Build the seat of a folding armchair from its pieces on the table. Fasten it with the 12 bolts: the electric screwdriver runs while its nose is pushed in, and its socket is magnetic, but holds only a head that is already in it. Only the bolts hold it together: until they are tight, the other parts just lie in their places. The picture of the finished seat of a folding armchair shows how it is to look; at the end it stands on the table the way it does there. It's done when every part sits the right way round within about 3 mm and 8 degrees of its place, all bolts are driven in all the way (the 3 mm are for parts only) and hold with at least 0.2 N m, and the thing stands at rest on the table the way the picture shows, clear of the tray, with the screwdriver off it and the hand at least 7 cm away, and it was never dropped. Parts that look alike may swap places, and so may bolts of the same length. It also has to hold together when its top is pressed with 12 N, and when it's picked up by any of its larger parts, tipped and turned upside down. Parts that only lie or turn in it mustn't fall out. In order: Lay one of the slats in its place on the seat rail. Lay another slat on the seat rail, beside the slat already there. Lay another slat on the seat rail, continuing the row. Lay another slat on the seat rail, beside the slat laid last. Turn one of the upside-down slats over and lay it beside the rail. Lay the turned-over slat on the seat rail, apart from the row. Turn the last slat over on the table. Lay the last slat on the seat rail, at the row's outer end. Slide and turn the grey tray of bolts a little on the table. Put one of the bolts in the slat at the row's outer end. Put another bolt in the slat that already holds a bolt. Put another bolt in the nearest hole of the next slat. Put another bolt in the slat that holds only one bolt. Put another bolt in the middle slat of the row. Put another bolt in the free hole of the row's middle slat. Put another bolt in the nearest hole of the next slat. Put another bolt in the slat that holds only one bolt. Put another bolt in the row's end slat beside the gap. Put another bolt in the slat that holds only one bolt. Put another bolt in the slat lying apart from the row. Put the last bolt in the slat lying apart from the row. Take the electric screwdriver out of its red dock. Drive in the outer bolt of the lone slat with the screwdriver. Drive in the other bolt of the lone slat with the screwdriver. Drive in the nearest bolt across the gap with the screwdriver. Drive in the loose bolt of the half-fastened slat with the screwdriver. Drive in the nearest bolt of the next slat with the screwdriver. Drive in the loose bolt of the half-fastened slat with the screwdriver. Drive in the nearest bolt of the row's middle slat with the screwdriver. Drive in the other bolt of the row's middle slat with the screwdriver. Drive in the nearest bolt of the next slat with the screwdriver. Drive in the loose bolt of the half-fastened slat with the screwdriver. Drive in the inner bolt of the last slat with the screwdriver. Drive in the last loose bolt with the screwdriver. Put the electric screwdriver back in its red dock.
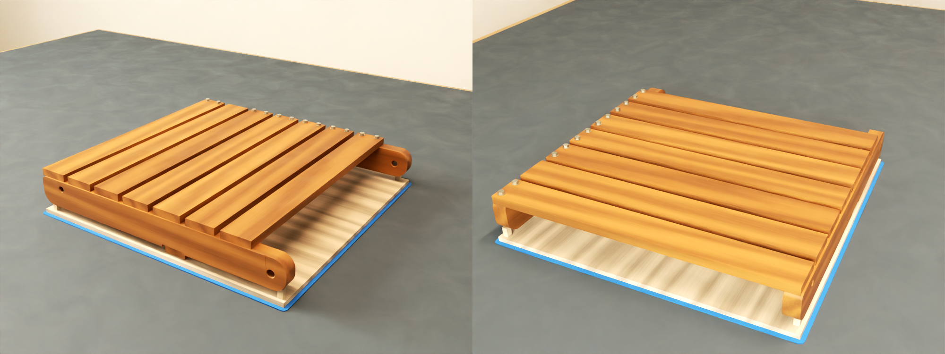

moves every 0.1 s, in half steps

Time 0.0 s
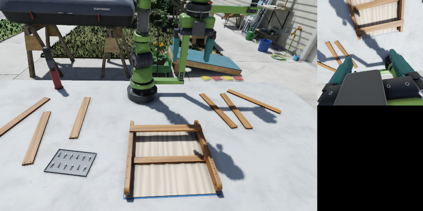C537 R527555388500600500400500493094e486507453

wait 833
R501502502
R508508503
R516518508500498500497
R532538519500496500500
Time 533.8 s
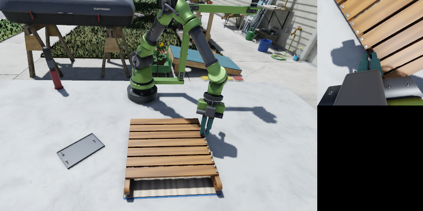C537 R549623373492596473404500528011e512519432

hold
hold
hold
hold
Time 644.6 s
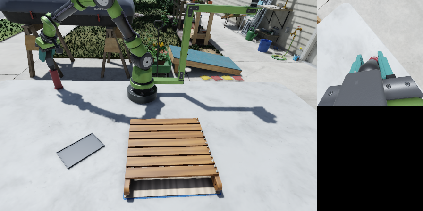C537 R353593473452585522542500591038e449516440

R503426501
R500418500
R498420501
R498424501
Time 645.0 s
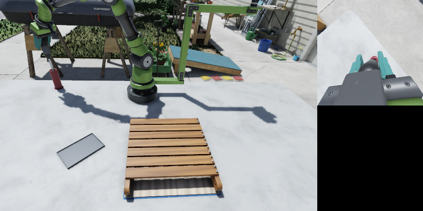C537 R353577473452585522542500591038e454513443

R500430496
R507446482
R518462466
R535474440500494500500
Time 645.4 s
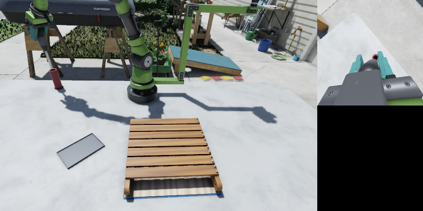C537 R356566468452585522542500591038e459511444

R550480418500488500500
R556482407500480500500
R561484407499474498500
R566488409499468498500
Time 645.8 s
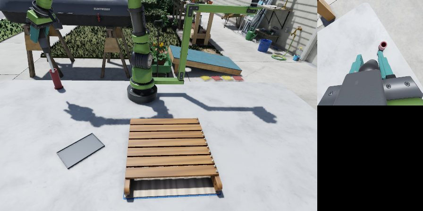C537 R368563448449585514527500596038e472507453

R569492410499466498500
R572492413500464500500
R576490416500462500500
R580490417499460498500
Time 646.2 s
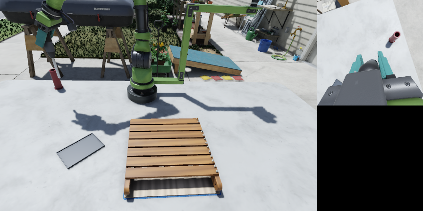C537 R383561430447585500500500600038e478507473

R585492419499460498500
R590494421500460500500
R592496425500458500500e499514548
R594496430499458498500
